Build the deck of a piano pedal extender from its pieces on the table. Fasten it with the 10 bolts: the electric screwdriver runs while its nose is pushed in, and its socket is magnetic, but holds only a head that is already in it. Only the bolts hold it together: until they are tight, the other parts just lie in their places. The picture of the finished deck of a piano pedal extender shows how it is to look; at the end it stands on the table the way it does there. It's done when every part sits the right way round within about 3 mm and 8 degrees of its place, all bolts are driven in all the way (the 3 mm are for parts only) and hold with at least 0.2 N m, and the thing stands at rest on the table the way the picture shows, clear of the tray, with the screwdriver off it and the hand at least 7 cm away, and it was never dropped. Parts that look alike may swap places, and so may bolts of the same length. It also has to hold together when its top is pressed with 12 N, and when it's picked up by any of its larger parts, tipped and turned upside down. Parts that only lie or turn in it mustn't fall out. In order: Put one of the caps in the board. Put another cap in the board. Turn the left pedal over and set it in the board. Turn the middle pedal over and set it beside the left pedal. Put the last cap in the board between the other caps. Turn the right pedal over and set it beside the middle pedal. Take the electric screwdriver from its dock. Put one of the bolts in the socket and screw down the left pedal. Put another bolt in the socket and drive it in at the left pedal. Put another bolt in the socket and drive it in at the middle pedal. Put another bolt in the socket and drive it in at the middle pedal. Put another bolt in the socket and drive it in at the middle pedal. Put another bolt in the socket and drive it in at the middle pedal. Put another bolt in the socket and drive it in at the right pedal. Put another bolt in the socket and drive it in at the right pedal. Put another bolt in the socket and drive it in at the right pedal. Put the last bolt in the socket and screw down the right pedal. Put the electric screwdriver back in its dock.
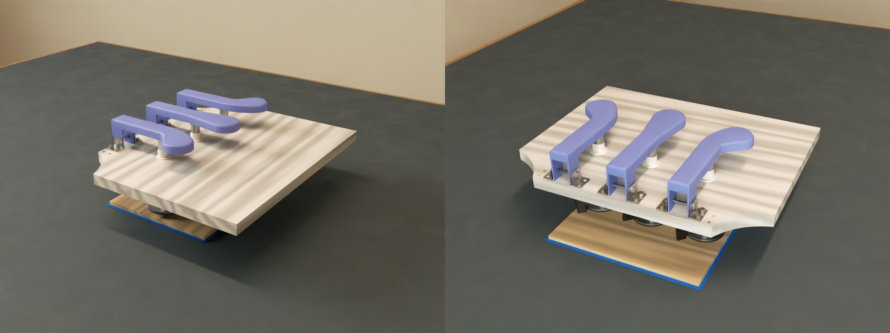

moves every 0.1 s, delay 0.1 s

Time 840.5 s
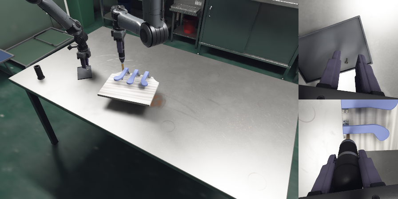C542 R457661536497600500484500401036e503597457 L386716572494600501525500597027e351586548

hold
hold
hold
hold
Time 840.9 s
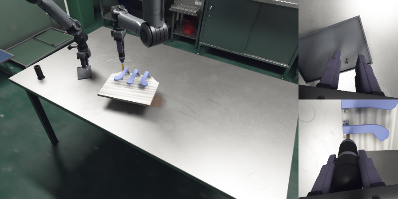C542 R457661536497600500484500401036e503597457 L386716572494600501525500597027e351586548

hold
hold
hold
hold
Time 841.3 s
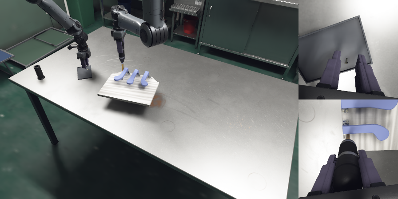C542 R457661536497600500484500401036e503597456 L386716572494600501525500597027e351586548

hold
hold
hold
hold
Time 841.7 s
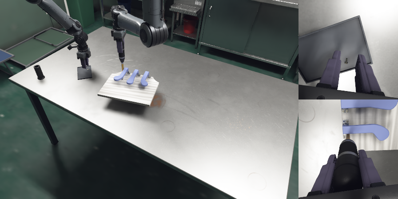C542 R457661536497600500484500401036e503597457 L386716572494600501525500597027e351586548

hold
hold
hold
hold
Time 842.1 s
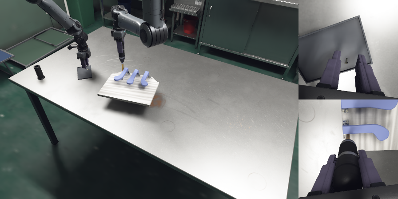C542 R457661536497600500484500401036e503597456 L386716572494600501525500597027e351586548

hold
hold
hold
hold
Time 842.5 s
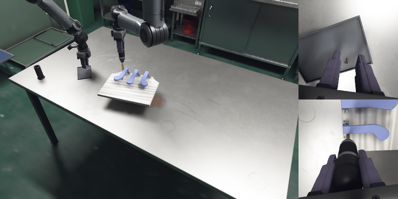C542 R457661536497600500484500401036e503597456 L386716572494600501525500597027e351586548

hold
hold
hold
hold
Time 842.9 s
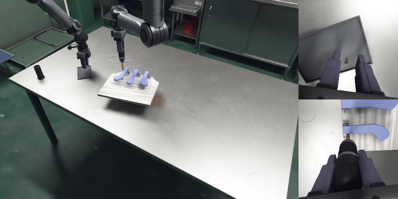C542 R457661536497600500484500401036e503597456 L386716572494600501525500597027e351586548

hold
hold
hold
hold
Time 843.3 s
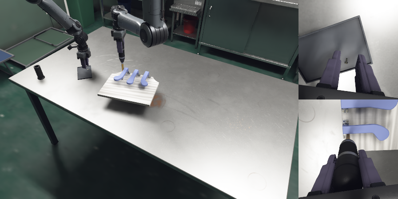C542 R457661536497600500484500401036e503597457 L386716572494600501525500597027e351586548

hold
hold
hold
hold
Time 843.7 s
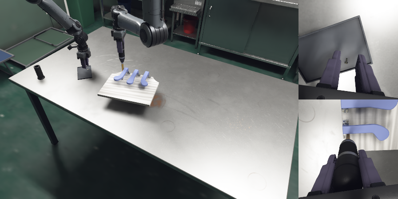C542 R457661536497600500484500401036e503597457 L386716572494600501525500597027e351586548

hold
L500501500500500500481
R500499500 L500505500
L500509499500499500500
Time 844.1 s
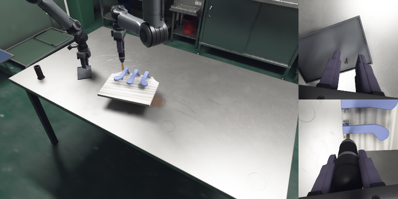C542 R457661536497600500484500401036e503597457 L386716572494600501525500597027e352586548

R500500500 L501510499500498500500
L500509500
R500500501 L500507501
L500505501
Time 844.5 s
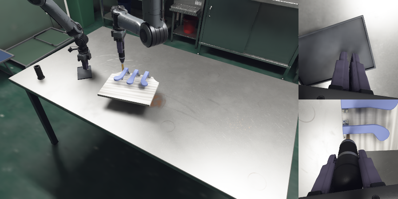C542 R457661536497600500484500401036e503597456 L386720571494600501524501597007e355588547

R500500500
R500501500 L500502500
R500503500
R500504500 L500501500
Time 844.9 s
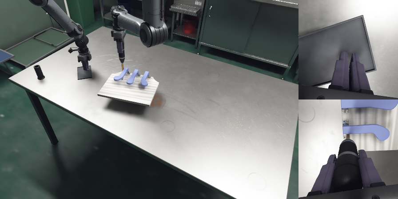C542 R457661536497600500484499401036e502597457 L386722571494600501524500597007e357589547

R500504500
R500505500
hold
hold
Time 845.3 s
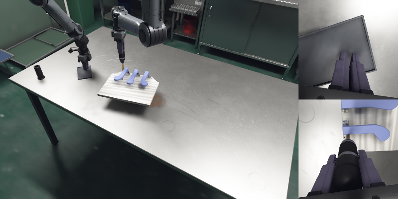C542 R457662536497600500484499401036e502597457 L386722572494600501524500597007e357589547

R500503499501500500500 L499502500500500500493
hold
hold
R500503500
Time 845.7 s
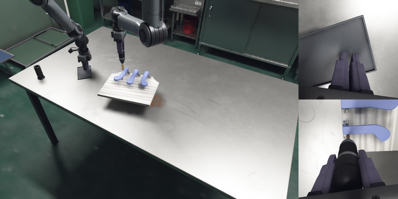C542 R457662536497600500484500401036e502597457 L386722572494600501524500597002e357589547

hold
hold
hold
hold
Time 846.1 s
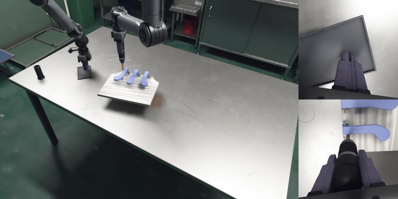C542 R457662536497600500484499401036e502597457 L386722572494600501524500597001e357589547

R501503500
R501504500
hold
hold
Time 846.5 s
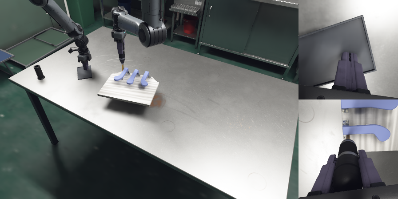C542 R457663536497600500484499401036e502597457 L386722572494600501524500597001e357589547

hold
R500504500
hold
hold
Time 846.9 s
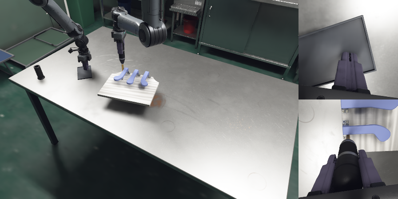C542 R457663536498600500484500401036e502597457 L386722572494600501524500597001e357589547

R500503499
hold
hold
hold
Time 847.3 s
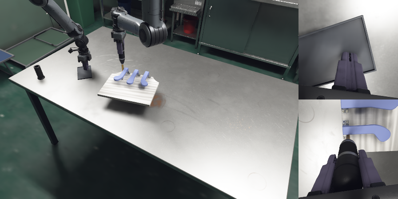C542 R456663536498600500484500401036e502597457 L386722572494600501524500597001e357589547

hold
hold
hold
hold
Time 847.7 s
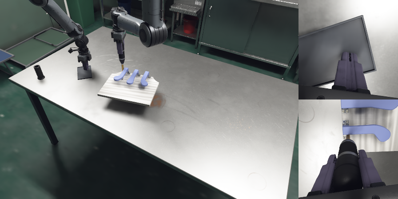C542 R457663536497600500484500401036e502597457 L386722572494600501524500597001e357589547

hold
hold
R501502500
R500500500
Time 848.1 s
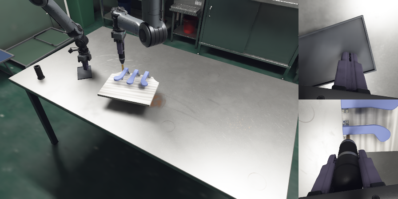C542 R457663536497600500484499401036e502597457 L386722572494600501524500597001e357589547

R501499500
R500499500
R500499500
hold
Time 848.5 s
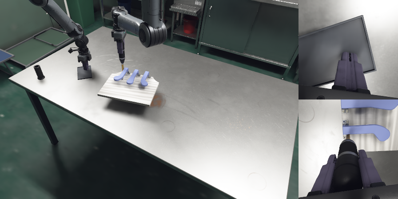C542 R457662536497600500484500401036e502597457 L386722572494600501524500597001e357589547

hold
hold
R500500500
hold
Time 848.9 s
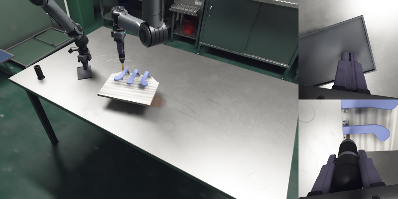C542 R457662536497600500484500401036e502597456 L386722572494600501524500597001e357589547

hold
hold
hold
hold
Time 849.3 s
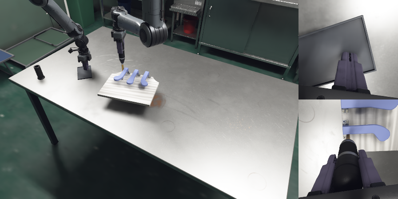C542 R457662536497600500484500401036e502597456 L386722572494600501524500597001e357589547

hold
hold
hold
hold
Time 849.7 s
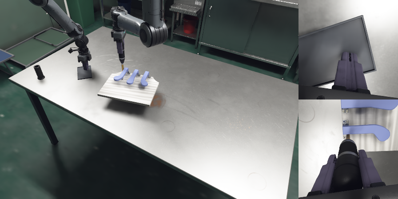C542 R457662536497600500484500401036e502597457 L386722572494600501524500597001e357589547

hold
hold
hold
hold
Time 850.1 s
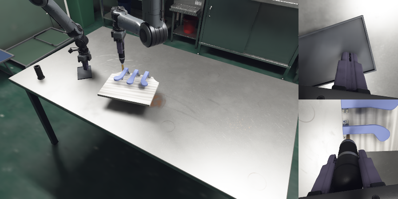C542 R457662536497600500484500401036e502597456 L386722572494600501524500597001e357589547

hold
hold
hold
hold
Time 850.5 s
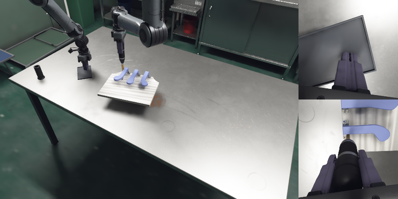C542 R457662536497600500484500401036e502597456 L386722572494600501524500597001e357589547

hold
hold
hold
hold
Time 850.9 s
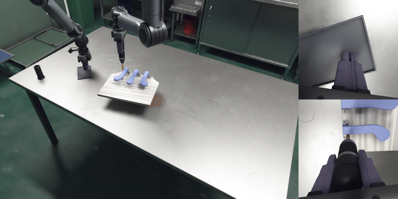C542 R457662536497600500484500401036e502597457 L386722572494600501524500597001e357589547

hold
hold
hold
hold
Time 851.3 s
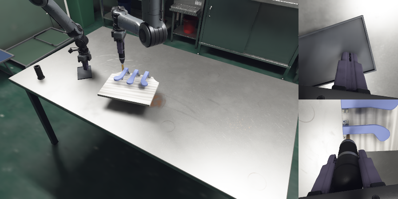C542 R457662536497600500484500401036e502597457 L386722572494600501524500597001e357589547

hold
hold
hold
hold
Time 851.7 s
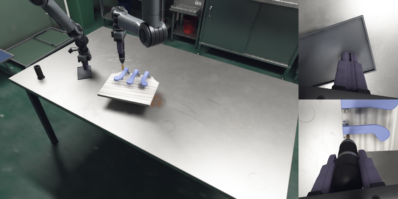C542 R457662536497600500484500401036e502597457 L386722572494600501524500597001e357589547

hold
hold
hold
hold
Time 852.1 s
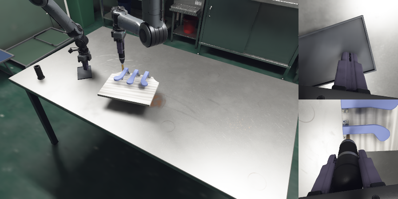C542 R457662536497600500484500401036e503597457 L386722572494600501524500597001e357589547

hold
hold
hold
hold
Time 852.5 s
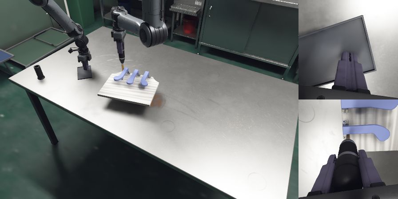C542 R457662536497600500484500401036e502597457 L386722572494600501524500597001e357589547

hold
hold
hold
hold
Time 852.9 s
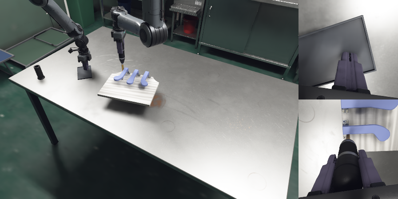C542 R457662536497600500484500401036e502597457 L386722572494600501524500597001e357589547

hold
hold
hold
hold
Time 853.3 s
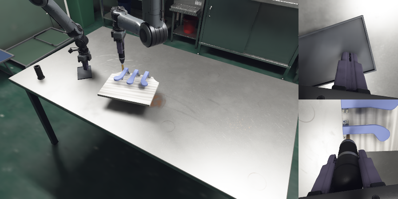C542 R457662536497600500484500401036e502597456 L386722572494600501524500597001e357589547

hold
hold
hold
hold
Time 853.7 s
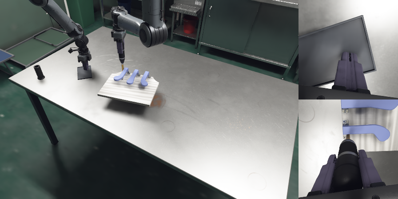C542 R457662536497600500484500401036e503597457 L386722572494600501524500597001e357589547

hold
hold
R501499500 L500494499
R500498500 L500480499
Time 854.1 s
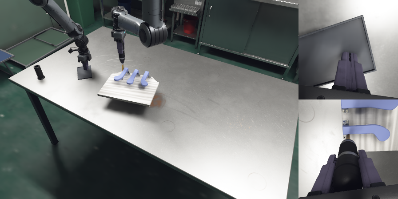C542 R457662536497600500484500401036e502597456 L386722572494600501524500597001e357589547

R500496501 L509470499501498496500
R500495501 L524468496503496488500
R501495501 L538473492504494481500
L545479490504492477500
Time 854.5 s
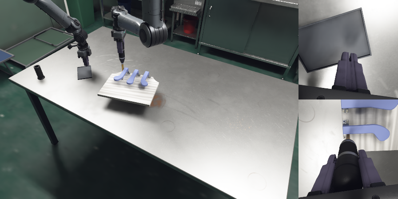C542 R457661536497600500484500401036e502597457 L391711571502600503521496598001e345584546

L549481491504491475500e487497487
R500499500 L550481491503491474500
L549480490503492474500
L549479489502492474500
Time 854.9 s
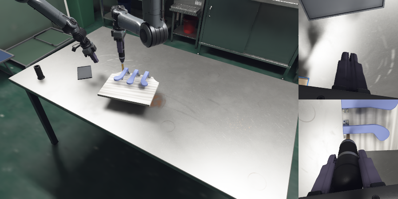C542 R457661536497600500484500401036e503597457 L413702566539591512503486599001e339583538

L549479489501493474500
L550478490501494473500
L548478490500494473500
L546479490499494474500
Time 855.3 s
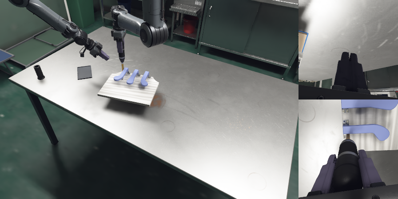C542 R457661536497600500484500401036e503597457 L435693561570569519487487598001e342587530

L546479491499495474500
L545479491498496475500
L541484494498497479500
L536493499499498487500
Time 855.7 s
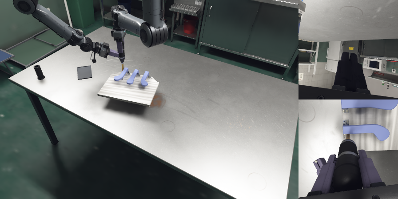C542 R457661536497600500484500401036e503597457 L455684557589539523476497597001e354593524

L532501503500499494500
L527506505500500498500
L518506504
L508503502
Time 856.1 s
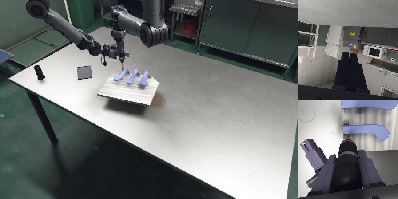C542 R457661536497600500484500401036e503597456 L468685558592530524475500597001e366596525

hold
hold
hold
hold
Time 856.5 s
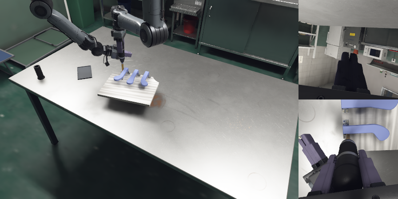C542 R457661536497600500484500401036e503597456 L470685558592531524475500597001e366596526

hold
hold
hold
hold
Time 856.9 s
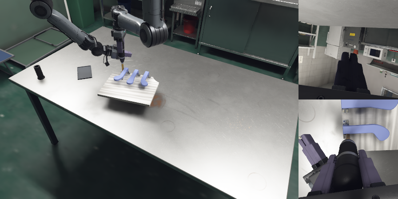C542 R457661536497600501484500401036e503597457 L469685558592531524475500597001e366596526

hold
hold
hold
hold
hold
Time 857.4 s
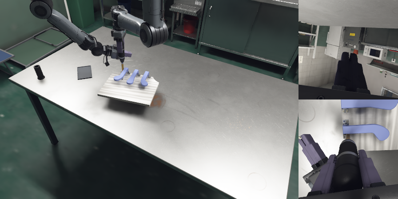C542 R457661536497600501484500401036e503597456 L469685558592531524475500597001e366596526

hold
hold
hold
hold
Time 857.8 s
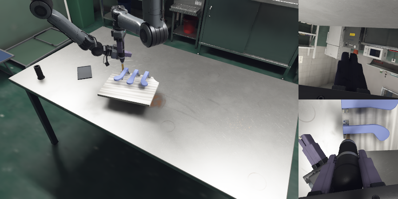C542 R457661536497600500484500401036e503597456 L469685558592531524475500597001e366596526

hold
hold
hold
hold
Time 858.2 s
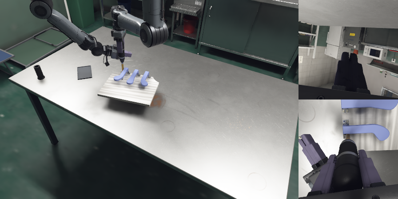C542 R457661536497600500484500401036e503597457 L469685558592531524475500597001e366596526

hold
hold
hold
hold
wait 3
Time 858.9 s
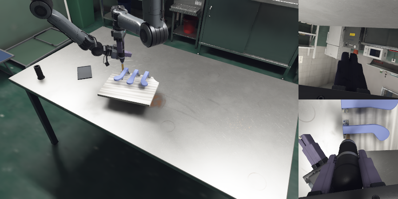C542 R457661536497600500484500401036e503597457 L469685558592531524475500597001e366596526

hold
hold
hold
hold
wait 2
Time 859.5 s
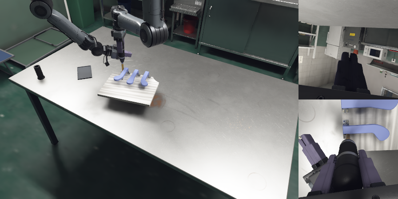C542 R457661536497600501484500401036e503597457 L469685558592531524475500597001e366596526

hold
hold
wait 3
R500498500
R500488500
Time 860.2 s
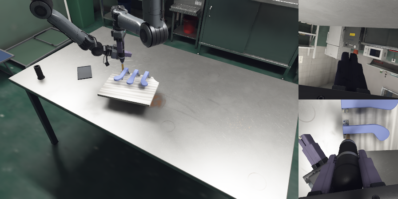C542 R457661536497600501484500401036e503597456 L469685558592531524475500597001e366596526

R500474501
R504464504e513500510
R509461507500499500500
R517464514500497500500
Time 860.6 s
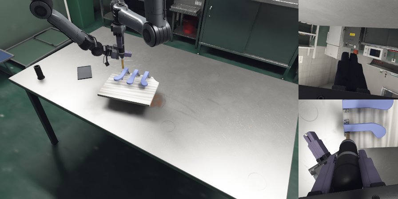C542 R458649537497600501484500401036e508597460 L469685558592531524475500597001e366596526

R527470521500496500500
R530475525500496500500
R528479526500496500500
R517488527500497500500
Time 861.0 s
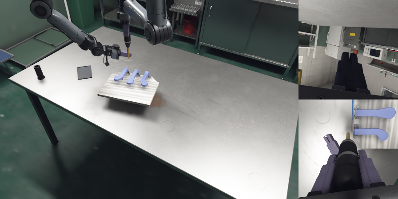C542 R469637546497600500490500401036e506598464 L469685558592531524475500597001e366596526

R503499525
R496502517
hold
hold
